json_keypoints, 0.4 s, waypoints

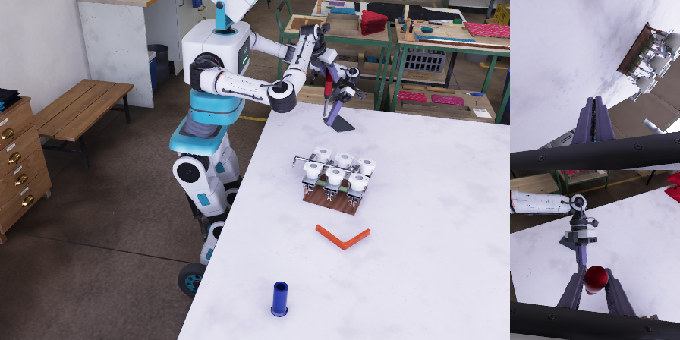R 488 52 354, 36 50 -79, 82 -58 0, 34. L 499 138 110, -30 -75 -58, 47 -65 60, 4. Base. Camera 501 -1699 1041, -15 82 -55, 98 19 2
{"right": {"points": [445.0, -8.5, 448.4, 465.9, 67.5, 354.0, 509.9, 36.2, 354.0]}, "left": {"points": [535.9, 227.8, 179.7, 504.9, 129.8, 116.6, 493.9, 145.2, 102.5]}, "base": [0.0, 0.0, 0.000]}

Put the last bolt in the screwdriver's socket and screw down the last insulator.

{"right": {"points": [445.0, -9.3, 449.1, 479.6, 57.0, 354.7, 496.1, 45.3, 354.7]}, "left": {"points": [529.6, 200.2, 171.6, 499.1, 92.5, 127.3, 483.4, 102.1, 119.4]}}
